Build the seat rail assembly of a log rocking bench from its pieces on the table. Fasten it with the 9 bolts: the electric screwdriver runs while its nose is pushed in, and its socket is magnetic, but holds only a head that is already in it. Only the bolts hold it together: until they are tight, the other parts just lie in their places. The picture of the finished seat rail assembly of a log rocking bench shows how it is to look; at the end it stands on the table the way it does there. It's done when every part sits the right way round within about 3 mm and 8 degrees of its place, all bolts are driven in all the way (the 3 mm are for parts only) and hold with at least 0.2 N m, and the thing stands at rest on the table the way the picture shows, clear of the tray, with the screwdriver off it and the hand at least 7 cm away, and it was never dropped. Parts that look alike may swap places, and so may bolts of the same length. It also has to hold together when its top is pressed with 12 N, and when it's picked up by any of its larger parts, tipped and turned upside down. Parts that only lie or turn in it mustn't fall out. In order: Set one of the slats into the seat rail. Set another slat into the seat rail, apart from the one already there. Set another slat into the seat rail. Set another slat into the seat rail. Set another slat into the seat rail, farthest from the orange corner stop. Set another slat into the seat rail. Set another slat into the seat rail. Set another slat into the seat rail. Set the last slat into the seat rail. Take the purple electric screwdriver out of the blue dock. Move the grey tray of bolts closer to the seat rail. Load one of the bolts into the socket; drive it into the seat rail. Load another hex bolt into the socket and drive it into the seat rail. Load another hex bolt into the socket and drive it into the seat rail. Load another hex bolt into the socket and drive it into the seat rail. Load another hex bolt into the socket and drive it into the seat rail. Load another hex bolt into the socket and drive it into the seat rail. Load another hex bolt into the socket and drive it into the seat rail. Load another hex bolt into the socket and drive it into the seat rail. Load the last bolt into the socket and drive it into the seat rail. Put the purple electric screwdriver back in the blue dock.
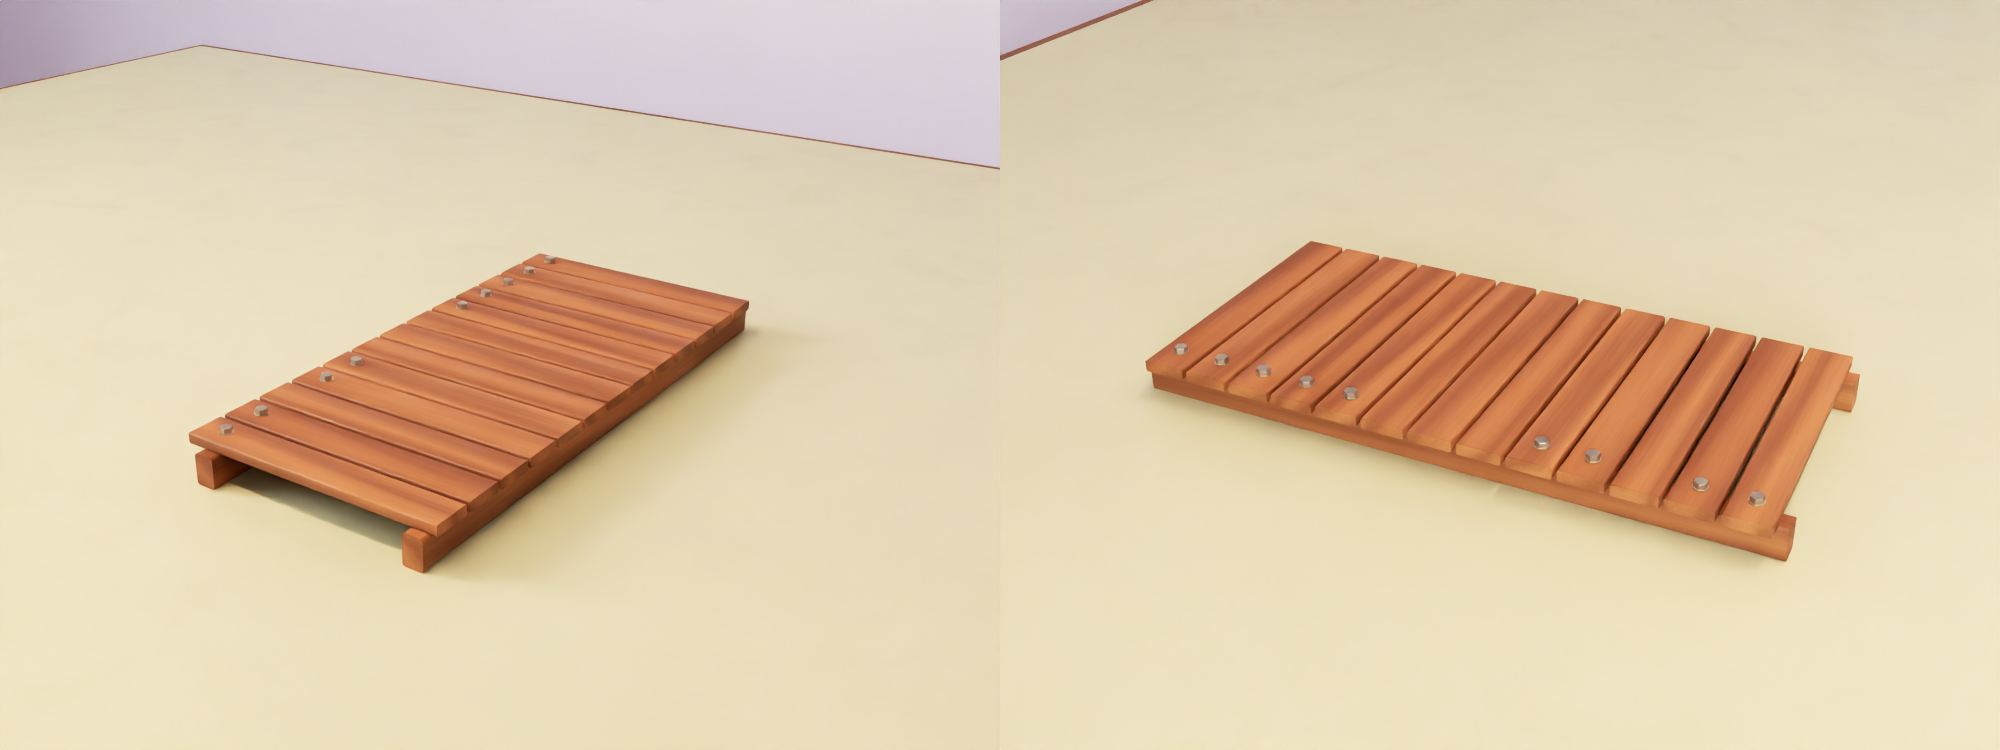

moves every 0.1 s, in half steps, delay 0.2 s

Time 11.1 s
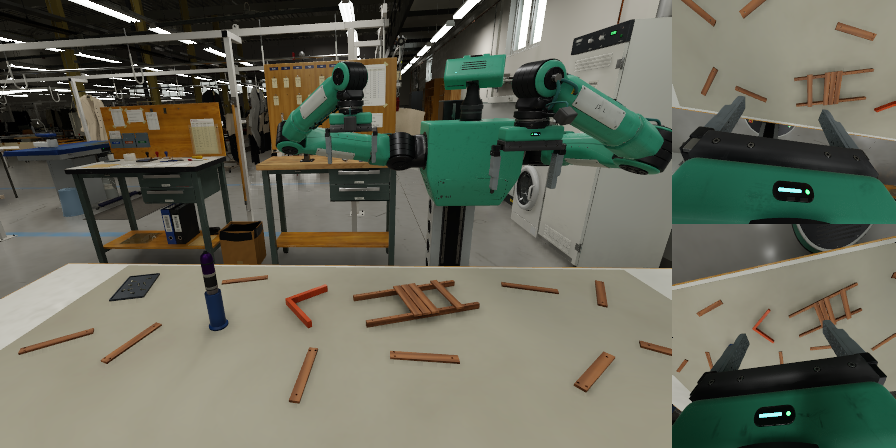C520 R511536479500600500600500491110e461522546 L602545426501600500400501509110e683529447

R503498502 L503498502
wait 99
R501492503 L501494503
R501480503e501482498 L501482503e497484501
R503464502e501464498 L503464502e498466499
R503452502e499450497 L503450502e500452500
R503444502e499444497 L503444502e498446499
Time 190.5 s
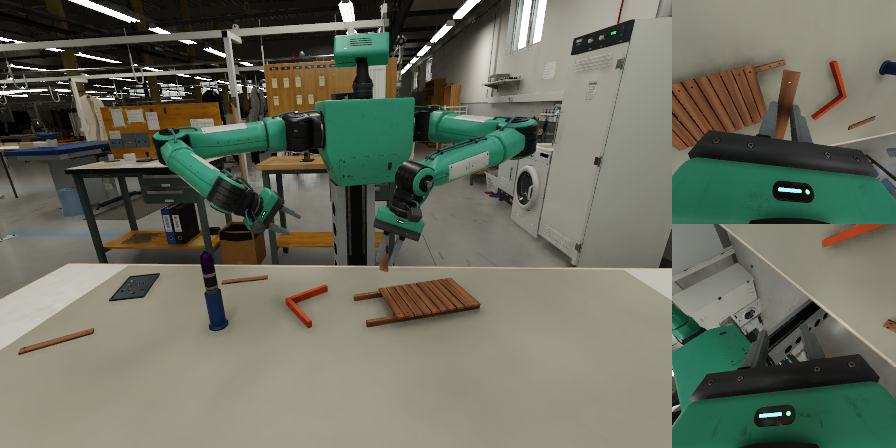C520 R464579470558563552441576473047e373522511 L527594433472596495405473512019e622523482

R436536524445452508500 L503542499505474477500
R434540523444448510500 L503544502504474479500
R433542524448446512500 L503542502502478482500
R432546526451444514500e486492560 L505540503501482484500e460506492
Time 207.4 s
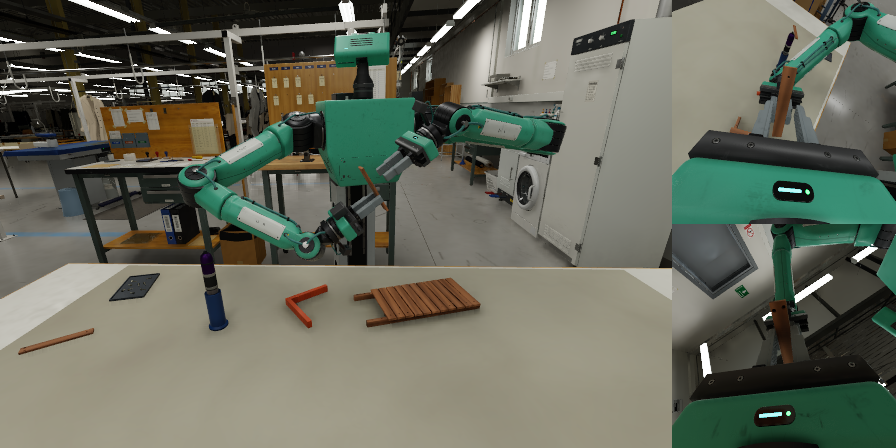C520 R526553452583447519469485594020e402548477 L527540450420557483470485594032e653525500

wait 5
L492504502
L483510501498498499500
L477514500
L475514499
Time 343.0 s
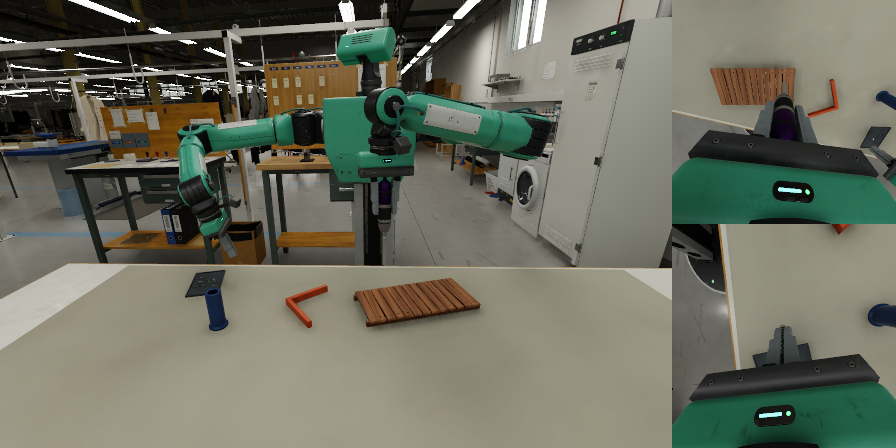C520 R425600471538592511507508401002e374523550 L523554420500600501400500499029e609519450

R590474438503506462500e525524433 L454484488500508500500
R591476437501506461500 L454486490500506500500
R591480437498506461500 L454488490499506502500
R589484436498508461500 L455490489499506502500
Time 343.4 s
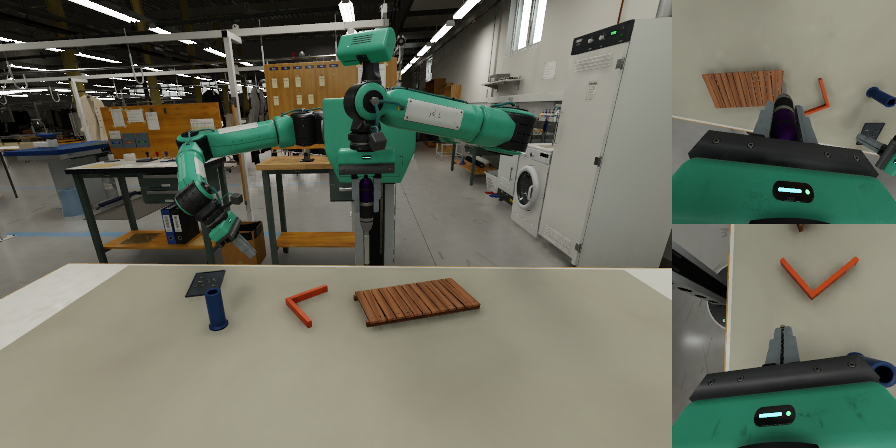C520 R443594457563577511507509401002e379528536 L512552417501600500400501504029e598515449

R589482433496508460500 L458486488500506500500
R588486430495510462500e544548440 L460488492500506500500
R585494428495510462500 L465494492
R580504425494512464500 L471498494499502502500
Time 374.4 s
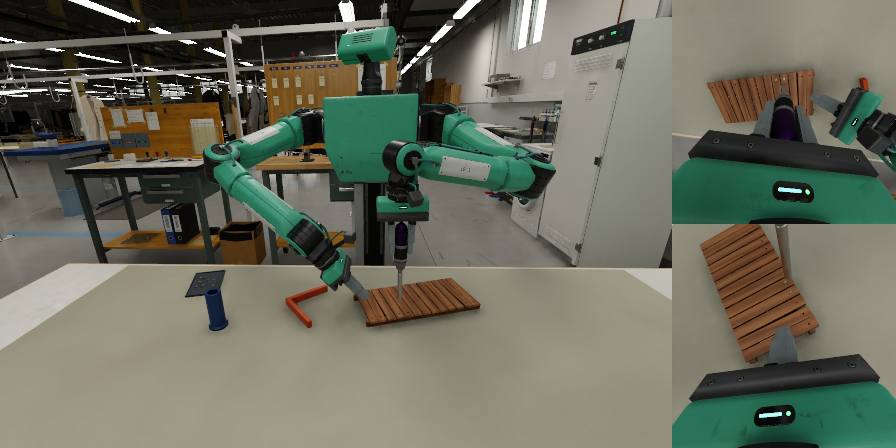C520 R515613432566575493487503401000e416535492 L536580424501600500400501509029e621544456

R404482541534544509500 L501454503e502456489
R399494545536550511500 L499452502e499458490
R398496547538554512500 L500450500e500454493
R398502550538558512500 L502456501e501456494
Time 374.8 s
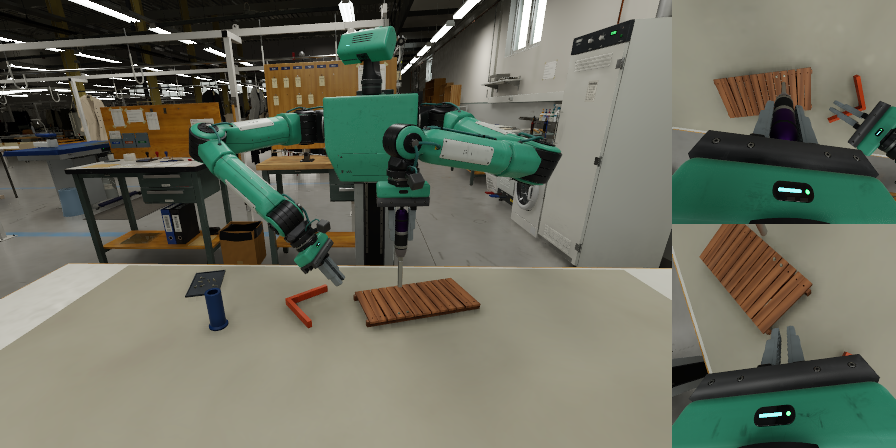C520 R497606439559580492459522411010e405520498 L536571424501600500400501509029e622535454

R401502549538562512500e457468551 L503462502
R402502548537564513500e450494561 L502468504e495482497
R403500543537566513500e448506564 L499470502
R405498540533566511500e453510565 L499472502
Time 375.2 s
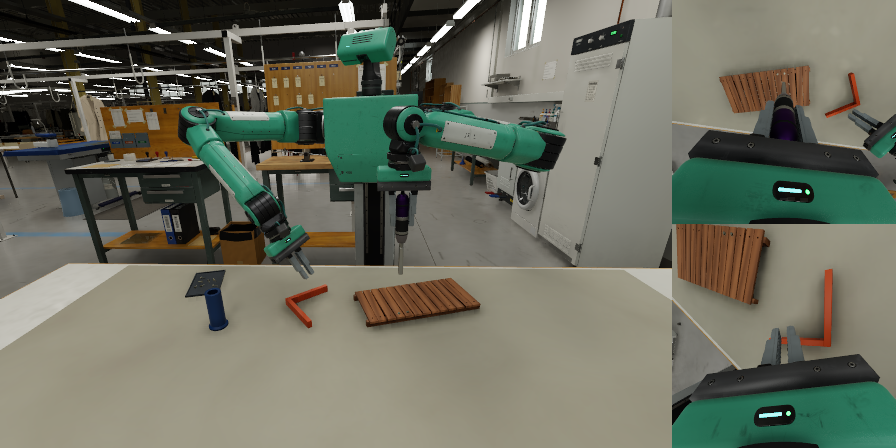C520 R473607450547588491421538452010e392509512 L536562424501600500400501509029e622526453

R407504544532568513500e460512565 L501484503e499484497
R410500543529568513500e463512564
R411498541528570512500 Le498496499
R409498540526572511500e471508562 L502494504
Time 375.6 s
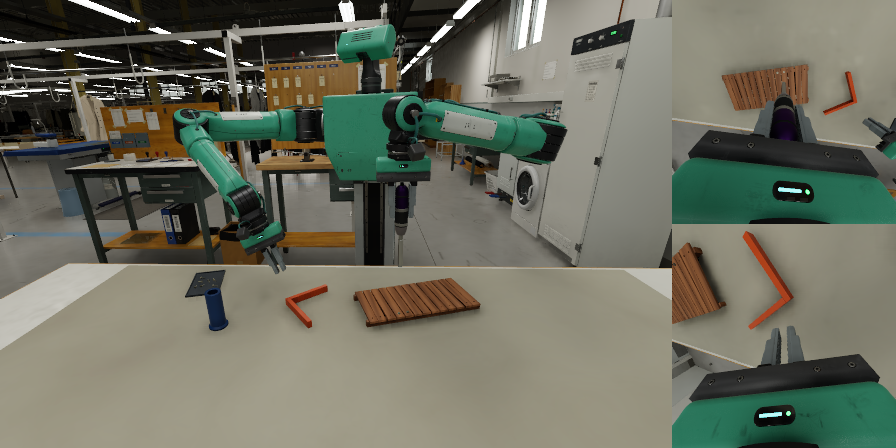C520 R453607459535593492407535505010e383511527 L535559424501600500400501509029e622522453

R412504544525572513500
R408496542520572513500
R408498542519572512500e479504560
R406500545519572512500e482514564
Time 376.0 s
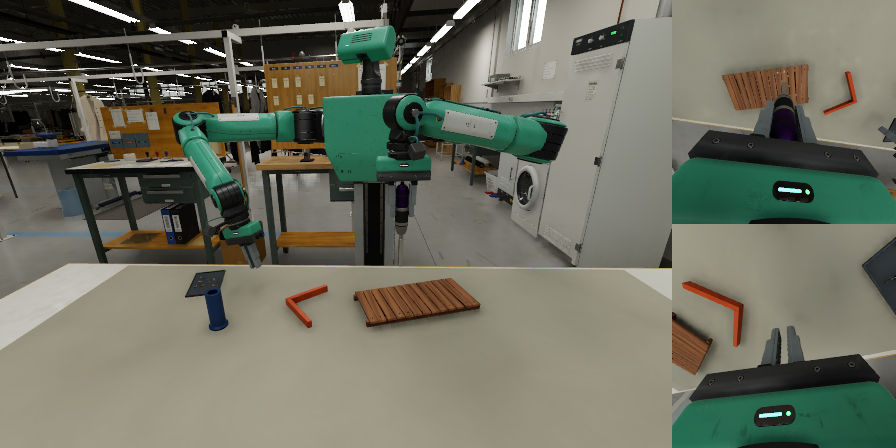C520 R434607467523597493421523557010e376511541 L535558424501600500400501509029e622522453

R403500546518572513500
R400498546515572514500
R400496546510570514500
R400502546509564512500
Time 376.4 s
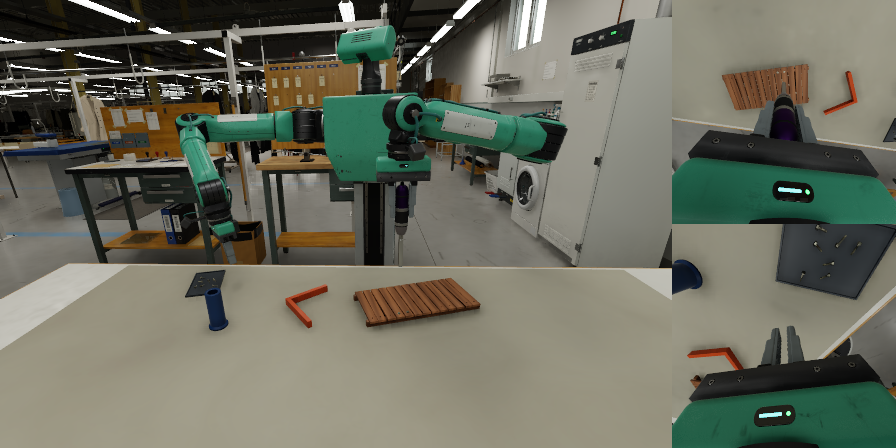C520 R412607476511599496461508592010e373513556 L535558424501600500400501509029e622522453

R406510545509558512500
R419522539508550510500 L502498501
R440536529505538508500
R472544515501522506500
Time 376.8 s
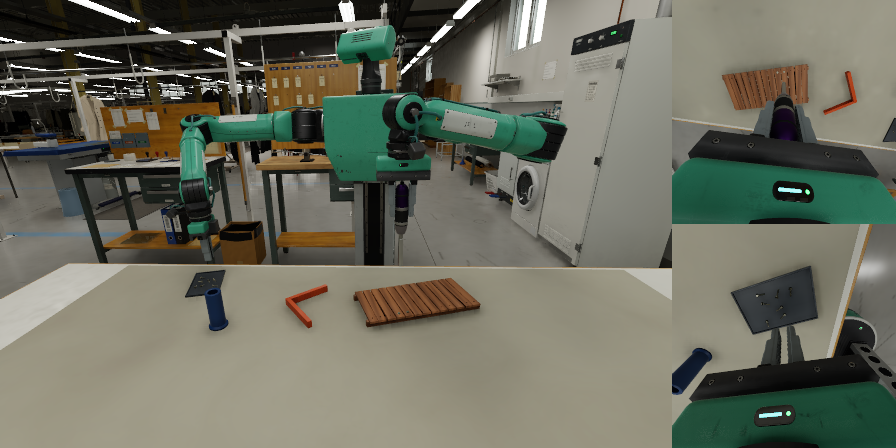C520 R393610486502600499502501600010e371515568 L535558424501600500400501509029e622522453

R494536506501508503500
R502518501
hold
hold
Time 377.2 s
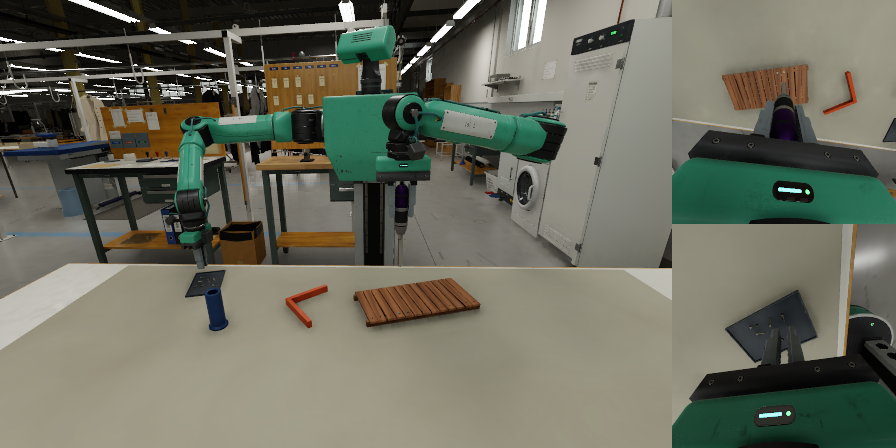C520 R388618487500600500513500599010e371516567 L535558424501600500400501509029e622522453

hold
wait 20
R503508502
R506526501499496502500
R507534500499494502500
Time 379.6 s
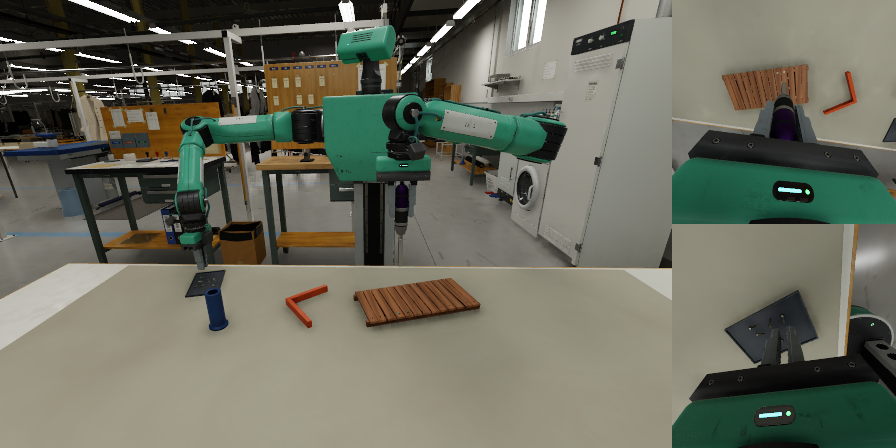C520 R389618487500600500512500599010e371516566 L535558424501600500400501509029e622522453

R504532500
R502520501500498500500
hold
hold
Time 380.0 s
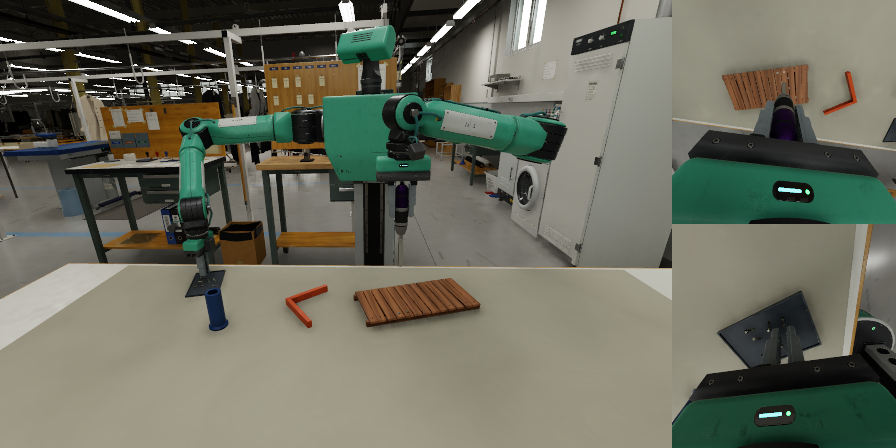C520 R389625487500600500510500600010e372518563 L535558424501600500400501509029e622522453

hold
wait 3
R502498501
R502502501
R503506502
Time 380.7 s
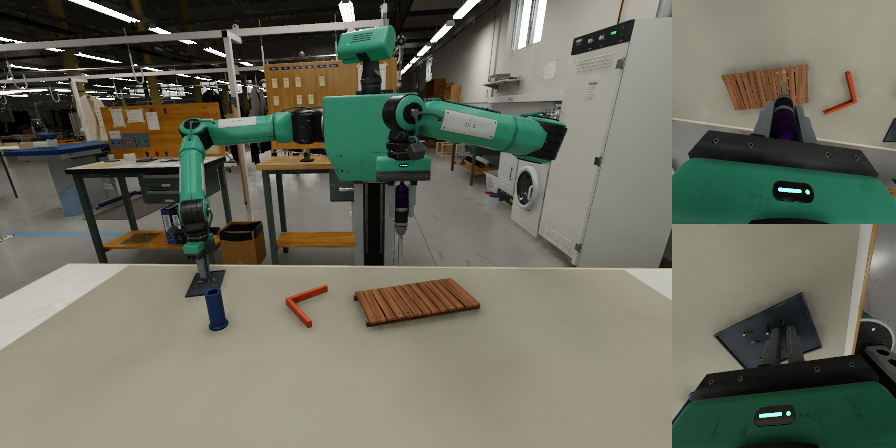C520 R389625487500600500509500600010e372518563 L535558424501600500400501509029e622522453

R502506504
R501504503
hold
hold
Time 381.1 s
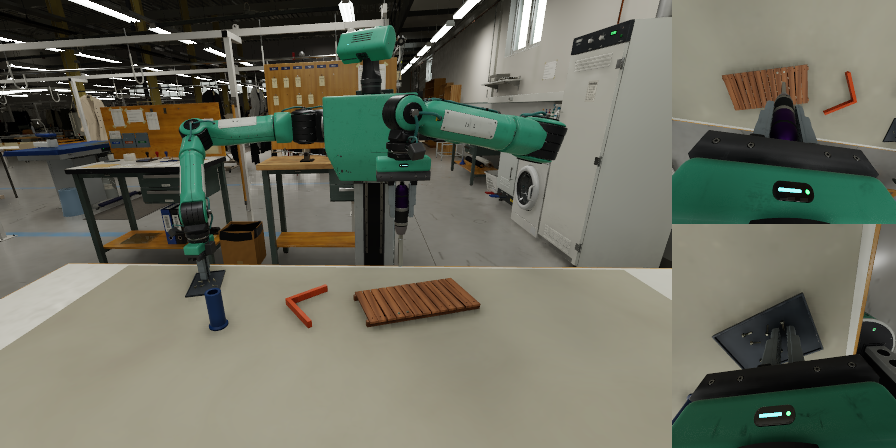C520 R389627487500600500509500600010e372518562 L535558424501600500400501509029e622522453

R502498501500498500497
hold
hold
hold
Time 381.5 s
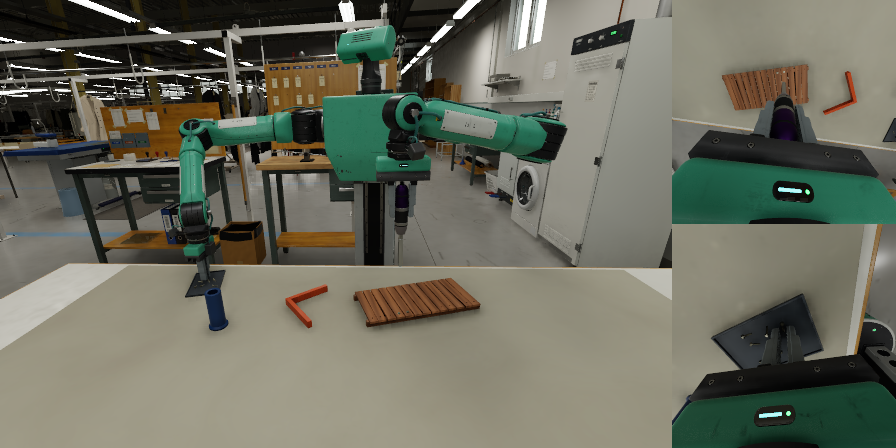C520 R389627487500600500508500600004e372518562 L535558424501600500400501509029e622522453

hold
R501498503
R498498503
R495498504
R494498501
R497498501
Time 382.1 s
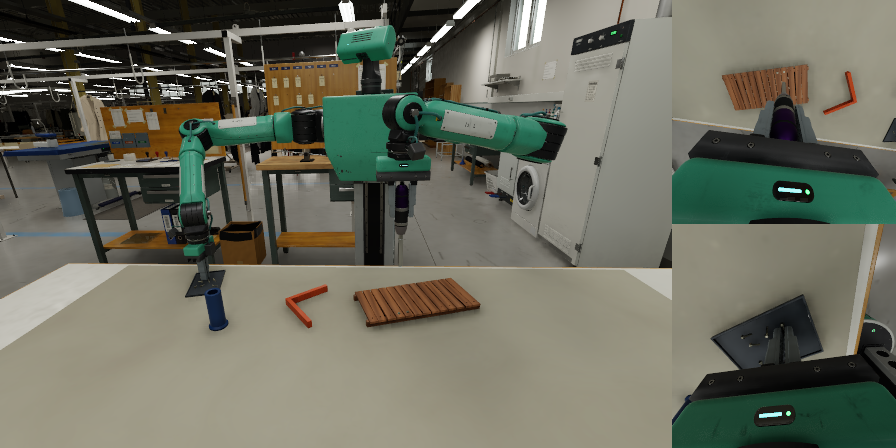C520 R389627487500600500508500600004e372519562 L535558424501600500400501509029e622522453

hold
R502500501
R502502501
R502498501
hold
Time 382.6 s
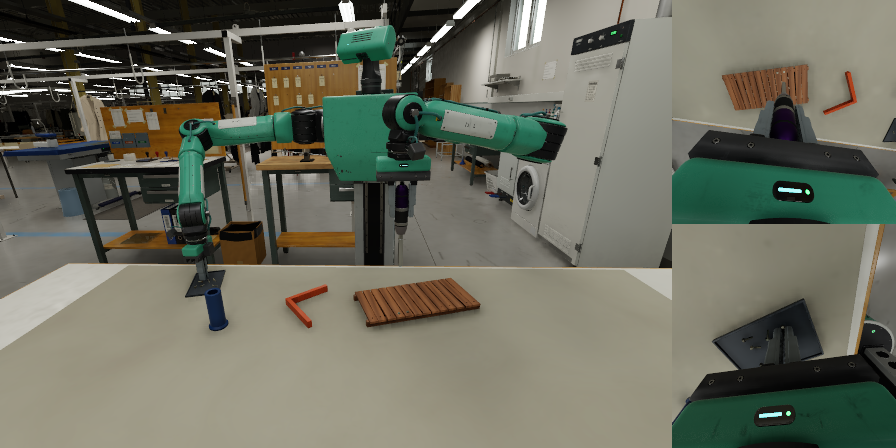C520 R388627487500600500508500600004e372519562 L535558424501600500400501509029e622522453

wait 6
R502498501500500500497
hold
hold
hold
hold
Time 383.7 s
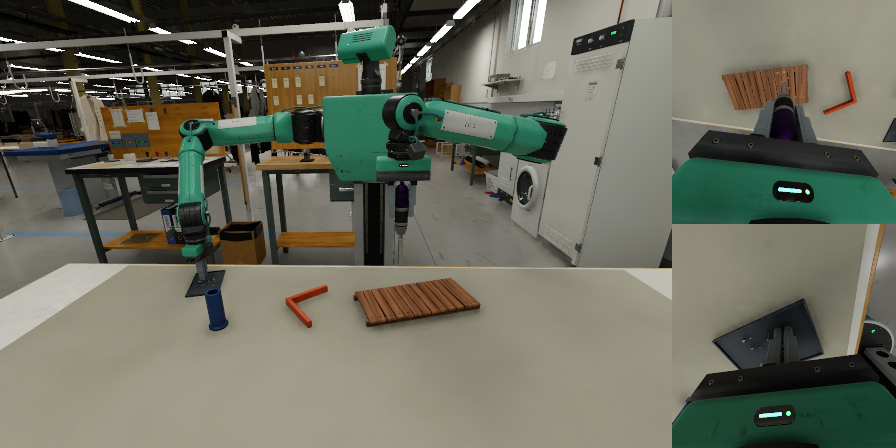C520 R388627487500600500508500600002e372519562 L535558424501600500400501509029e622522453

R502498504499500502504
hold
hold
R502498501
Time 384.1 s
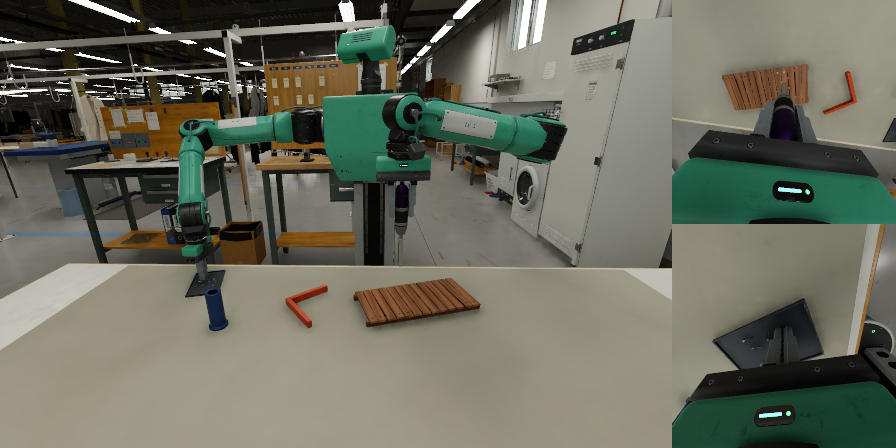C520 R388627487499600500508500600002e372519562 L535558424501600500400501509029e622522453

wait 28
R502494501
R502478501 L497496501
R504456500501498498500 L489494498
R514436497503484492500 L483490497
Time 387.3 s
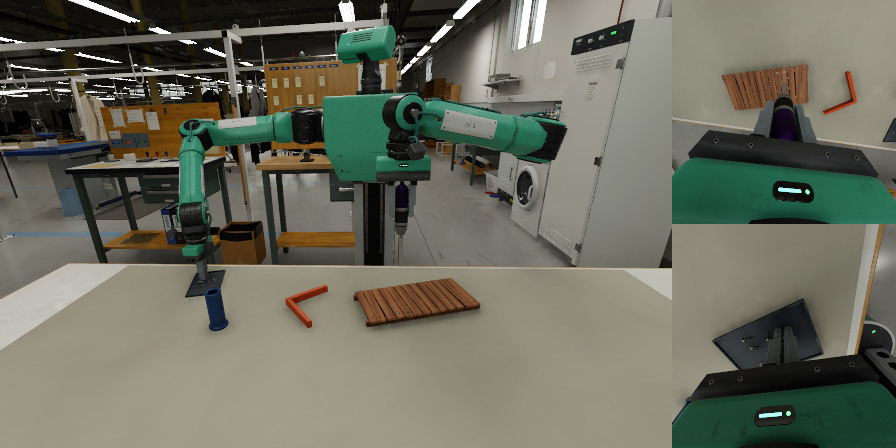C520 R388627487499600500508500600002e372518563 L535558424501600500400501509029e622522453

R526426488506468487500 L480490495
R550428472504454482500 L475490494
R571438457503444476500 L474492493
R583448450501436472500 L470490491
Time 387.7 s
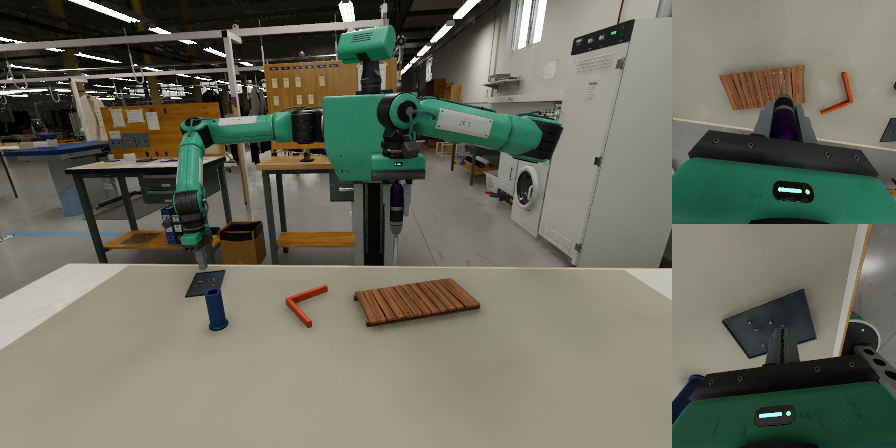C520 R391614485506600502493498600002e372516565 L531557423501600500400501509029e617521451

R587456448498434468500e512490427 L467488489
R584464451492436467500 L461486490
R582468452486436465500 L460486489
R578472454483436463500 L459486491
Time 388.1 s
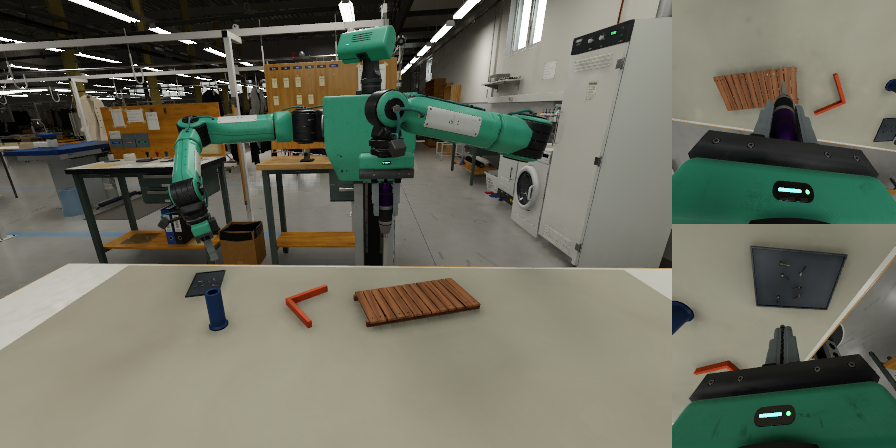C520 R408603474524597509449504586002e374514551 L524555420501600500400501509029e609519450

R576472453478438463500 L460482489
R576476453474442463500 L460484489499502502500
R573478454469444462500e518520448 L461486490
R572480455465446462500 L461488490
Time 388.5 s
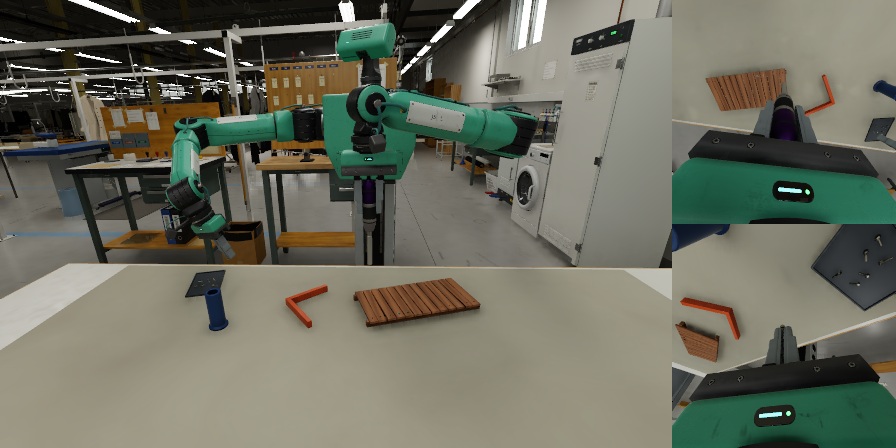C520 R425598464544589513421532552002e377518541 L515553418501600500400501509029e599517449

R573478454460448461500 L460488489e451488500
R572482455458452462500 L461486490
R572486455455454463500 L465490492
R575486455451458465500 L470490491
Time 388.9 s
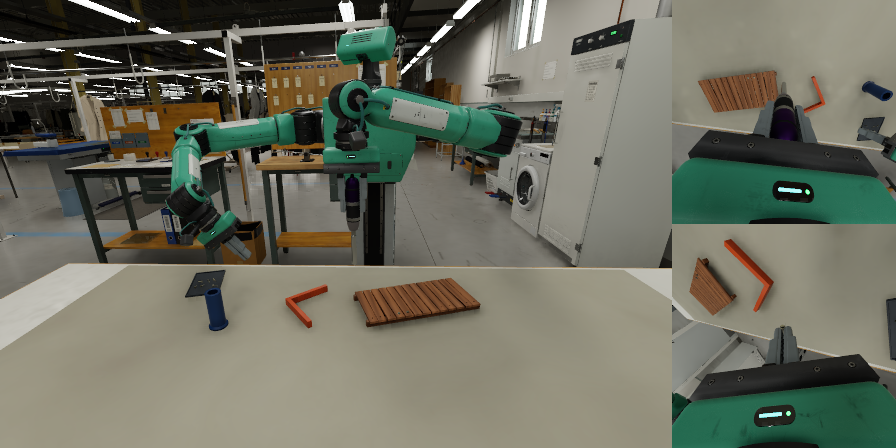C520 R440594454563577512422562507002e380524532 L506551415501600500401500510029e589515449

R573486454447462465500 L474494493
R572490453445464463500 L480502495
R571494450442468464500e537552459 L486508496
R573498447438472466500 L494512499
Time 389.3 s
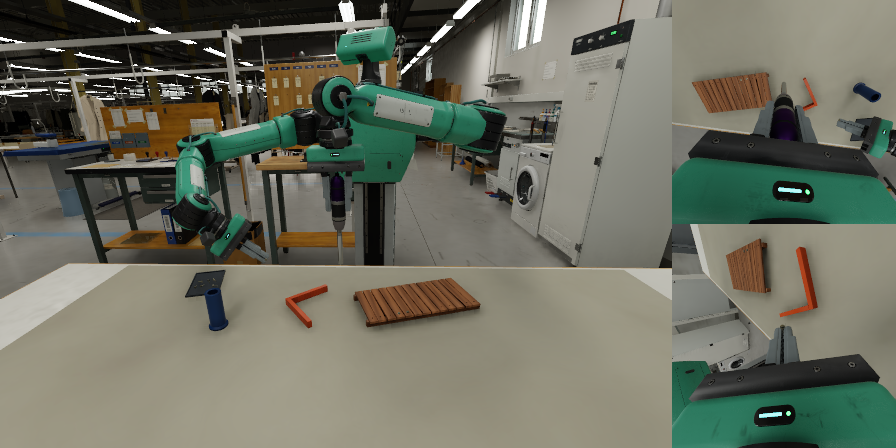C520 R453592445576564509442574466002e384531526 L499550413500600500401500510029e584514449

R573502444437476468500 L501512503
R569512442436480470500 L503508502
R570518437432484469500
R572524434431488471500
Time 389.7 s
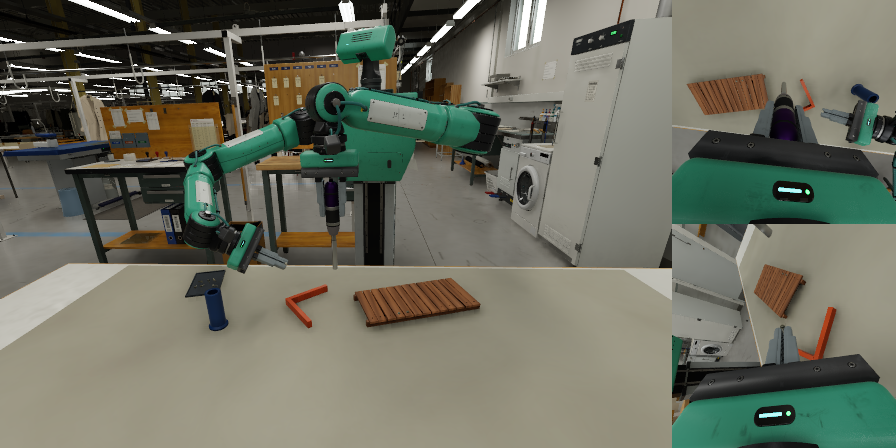C520 R470592432590544503474558422002e395547516 L497553412500600500401500510029e581515449

R575526436433494475500
R576518446442498480500
R575508459453500485500
R567498476470500491500
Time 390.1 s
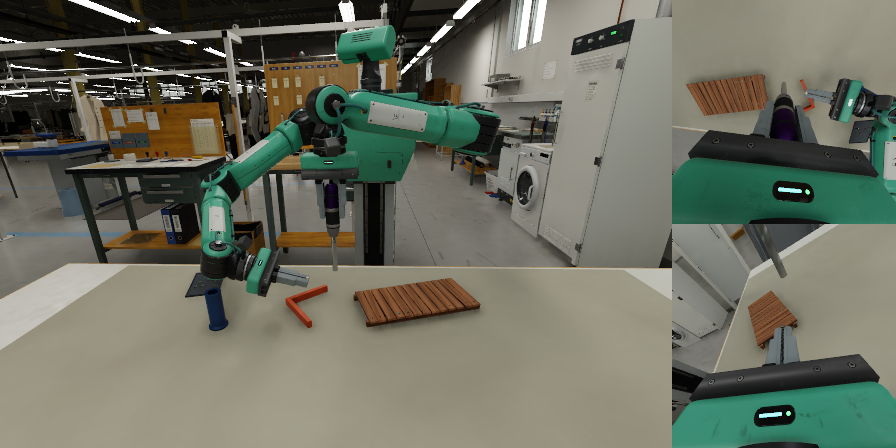C520 R484598418597524494489518402002e411563509 L497553412500600500401500510029e581515449

R553492491488500497500 L502496504
R533490497
hold
hold
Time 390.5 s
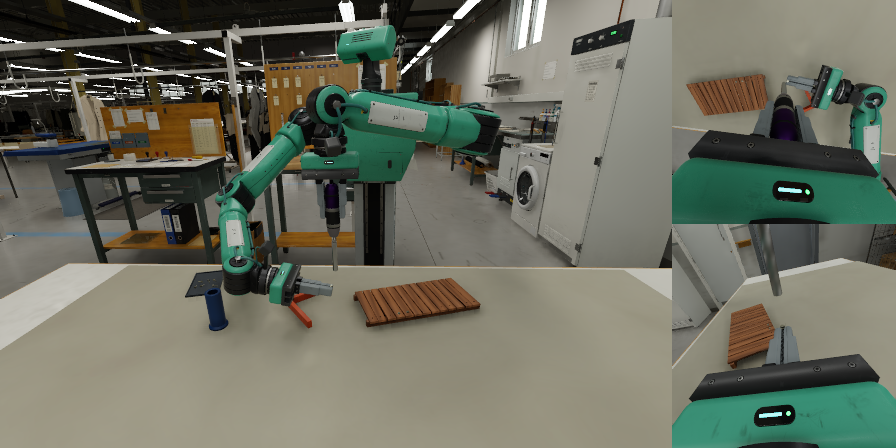C520 R497597413598516490490500400002e418567506 L497553412500600500401500510029e581515449

hold
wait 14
L503504502
L502518504
L502530504
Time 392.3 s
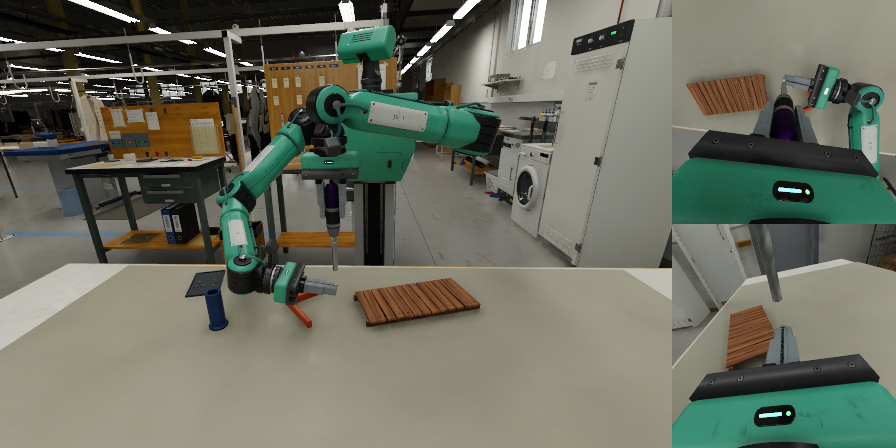C520 R498597413598516490490500400002e418567506 L497553412500600500401500510029e581515449

L502532504
L502524504
L502514504
L501508503
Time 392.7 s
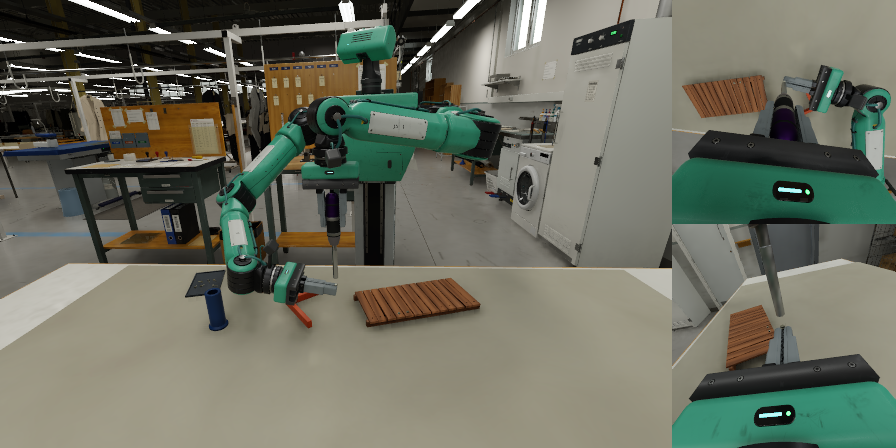C520 R498597413598516490490500400002e418567506 L497560412500600500401500510029e582519449

L501504503
L502502504
L502502504
hold
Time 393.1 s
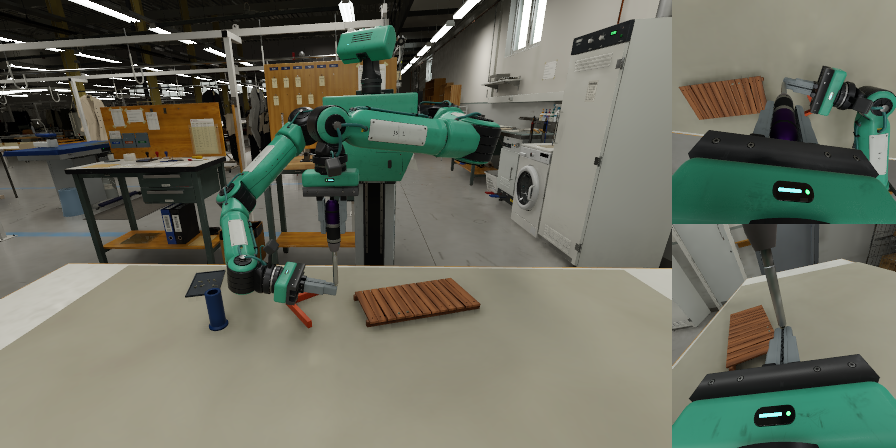C520 R498597413598516490490500400002e418567506 L497562412500600500401500510029e582520449

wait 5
L503498502
L505500503
L503500502500504500500
L501500503500510500500
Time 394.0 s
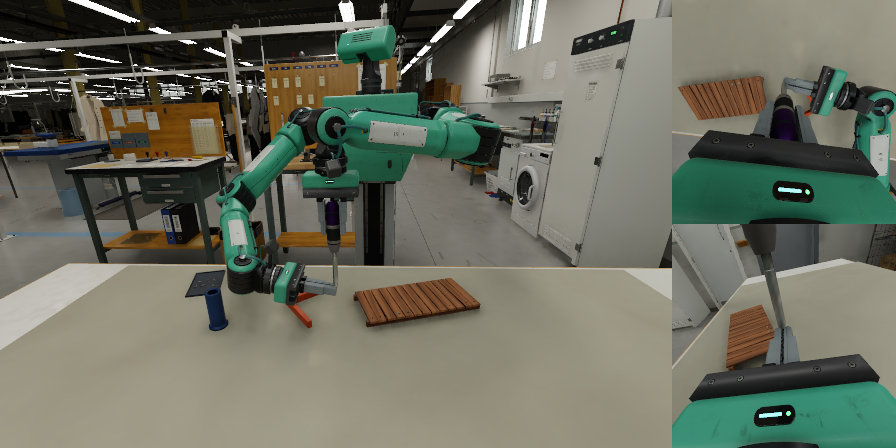C520 R498597413598517490490500400002e418567506 L497563413500600500401500510029e582521449

L500500504500520500500
R502494504498500499500 L502498504500530500500
R503494502 L503498502500542500500
L500500500500560500500e493494500
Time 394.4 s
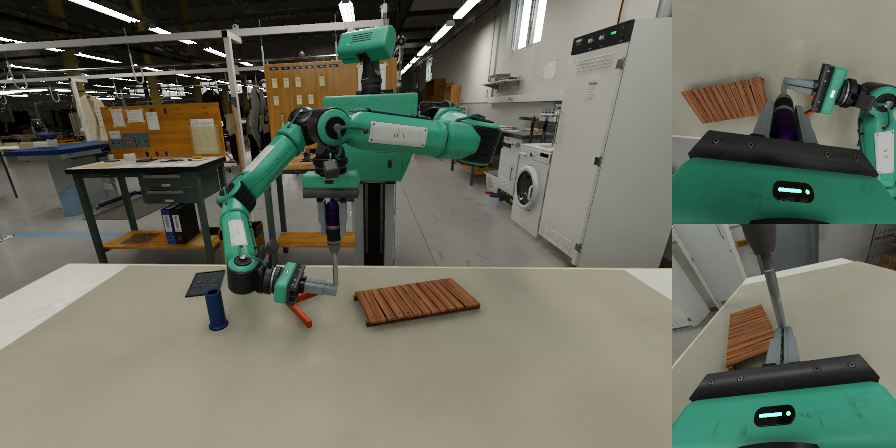C520 R498598413598517490490500400002e418567506 L497563413500600500402500520029e582521449

Re504496493 L497500501500574500500
L499498502500586500500
L502498504499592502500
L504502505501594503500
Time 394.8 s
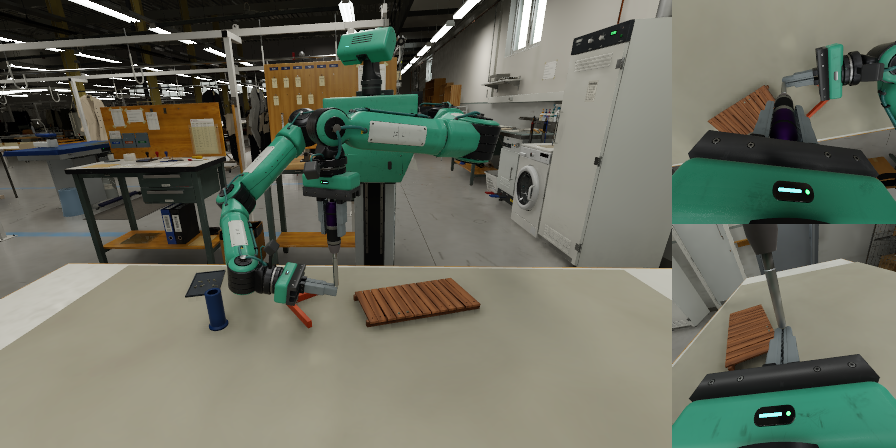C520 R498597413598517490490500401001e418566506 L497563412501600501422501562029e581518449

L502500504499562502500
L501500503499494502500
L501500503500436500500e496502500
Re508500495 L502500501500410500500
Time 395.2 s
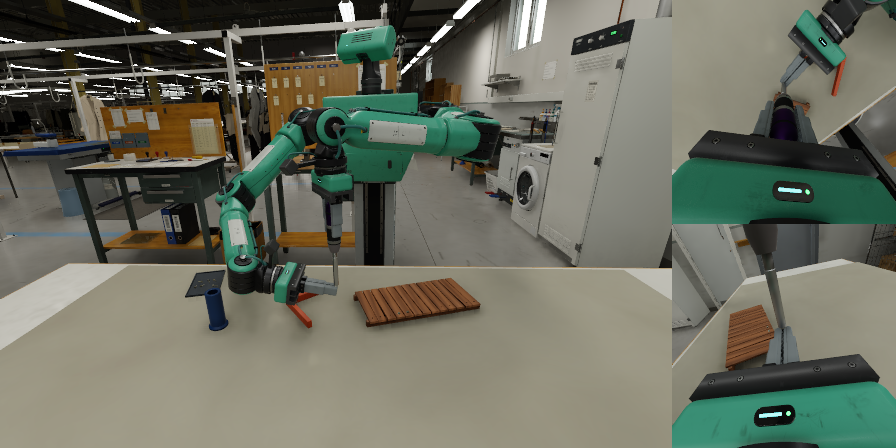C520 R498597413598517490490500400001e418566506 L497563413501600500462500593029e582519449

L502500501499404502500e497508501
L503498502499406502500
L505506503499408502500
L502498501499418502500
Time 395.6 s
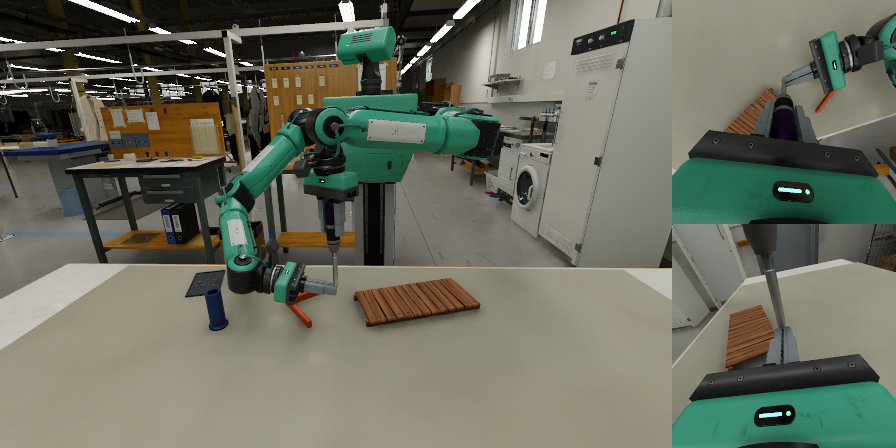C520 R498597413598517490490500400001e417567506 L497563413501600500415500552029e582520449

L502502504499442502500
L502500504499482502500
L502500501502508501500e497496501
Re512494496 L502498501
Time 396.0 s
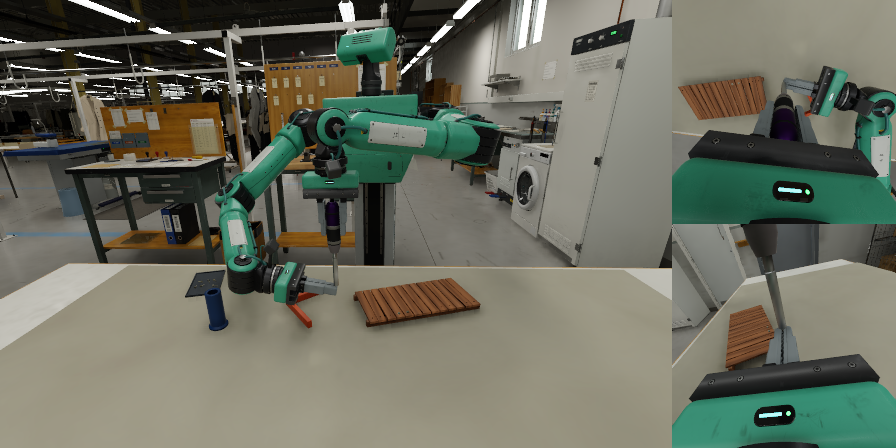C520 R498597413598516490490500400002e417567506 L497563413501600500400501505029e582521449

L501498503e496500502
hold
hold
hold
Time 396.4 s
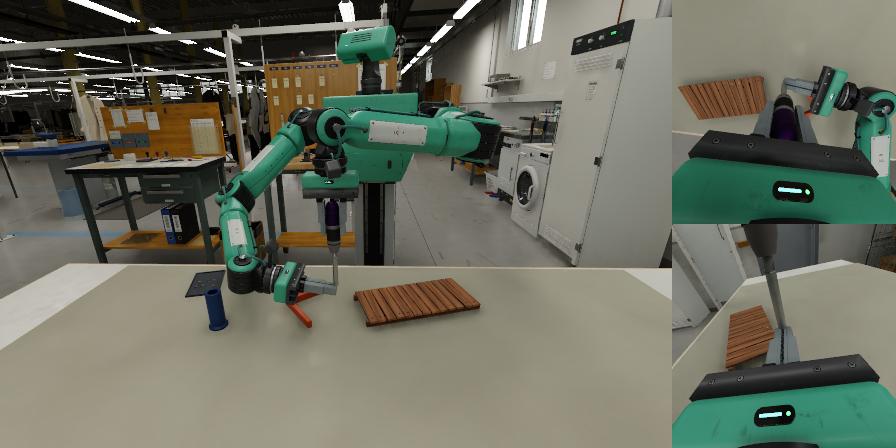C520 R498597413598516490490500400002e418566506 L497563413501600500400500510029e582520449

hold
hold
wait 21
R502496501500500500515
R502496501500500500508
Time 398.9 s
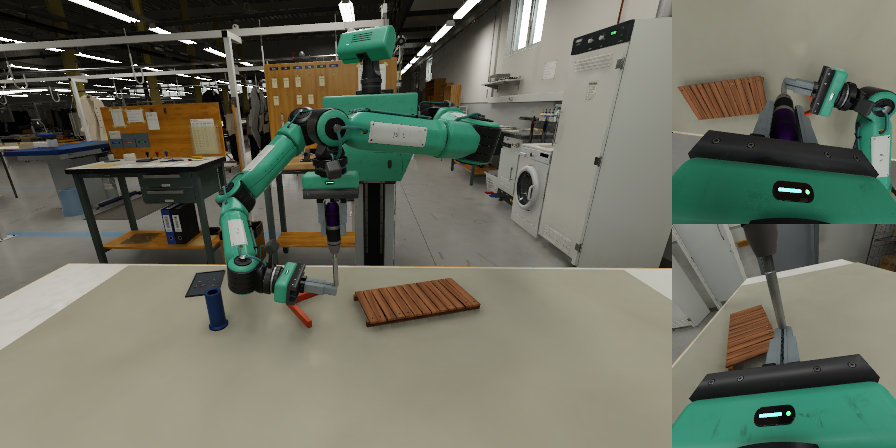C520 R498597413598516490490500400002e418566506 L497563413501600500400501510029e582520449

L501496503
R502500504 L502492501
R500500504
R491498504
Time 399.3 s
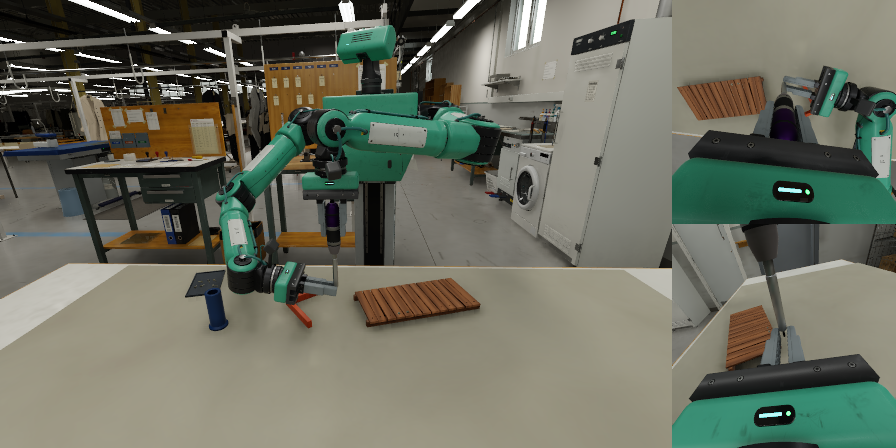C520 R498597413598516490490500400011e418566505 L497563413501600500400501510029e582520449

R481496505
R466492505 L503496502
R454490506
R448488508 L505488503
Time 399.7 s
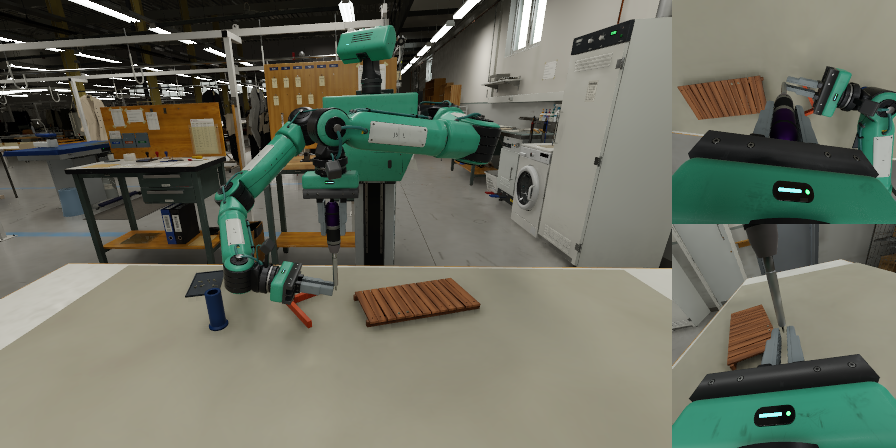C520 R494597413598516490490500400010e416565507 L497563413500600501400500510029e582520449

R456490510502500501497 L511482505497502501500
R489500517505496508500 L522488509499504502500
R528512527508492517497 L534500514500506500500
R556522539513490529500 L544508513500508500500
